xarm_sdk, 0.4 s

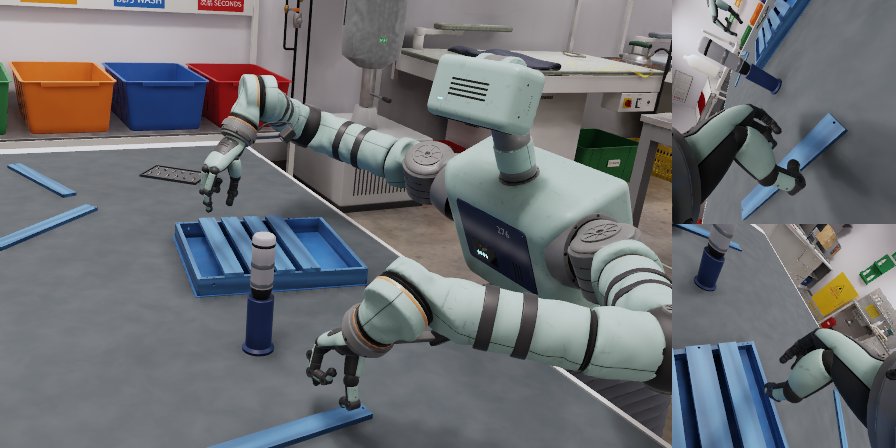R 594 -252 137, 1 0 -100, 91 42 1, 22, tips 13 15 104, 12 63 106, 5 37 62. L 613 223 41, 16 3 -99, -17 99 1, 28, tips 13 -11 90, 13 -67 91, 5 -37 62. Base. Camera 1013 913 567, -46 -82 -35, -88 46 9
right.set_servo_cartesian([593.7, -251.9, 136.7, 179.7, 0.2, 115.0])
right.set_gripper_position(231)
right.move_thumb(12.7, 15.5, 104.0)
right.move_index(12.4, 63.3, 105.7)
right.move_middle(5.2, 36.7, 62.4)
left.set_servo_cartesian([612.5, 223.4, 41.3, 179.7, 9.1, -170.3])
left.set_gripper_position(298)
left.move_thumb(13.0, -11.1, 90.4)
left.move_index(13.0, -67.3, 91.1)
left.move_middle(5.3, -36.5, 62.3)
base.move(0.0, 0.0, 0.0)

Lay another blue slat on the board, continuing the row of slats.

right.set_servo_cartesian([594.2, -252.0, 136.3, 179.7, 0.1, 115.0])
right.set_gripper_position(230)
right.move_thumb(12.8, 15.4, 104.0)
right.move_index(12.4, 63.7, 105.7)
right.move_middle(5.1, 36.7, 62.5)
left.set_servo_cartesian([676.7, 229.0, 40.5, 180.0, 1.3, -173.9])
left.set_gripper_position(294)
left.move_thumb(12.9, -10.7, 90.1)
left.move_index(12.8, -67.5, 91.1)
left.move_middle(5.4, -36.6, 62.4)
base.move(0.1, 0.0, 0.0)
